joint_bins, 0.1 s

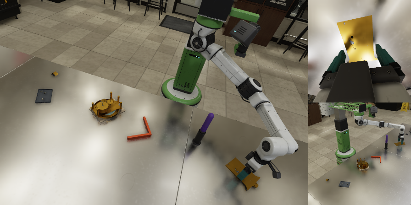R joints -66 73 79 45 -70 -85 149, 826 402 33, 0 0 -100, -79 61 0, 94. Torso joints 362. Base. Camera 1431 -54 846, -73 -9 -68, -27 95 17

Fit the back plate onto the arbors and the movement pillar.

128 127 128 127 129 129 128 254 128 128 128 128
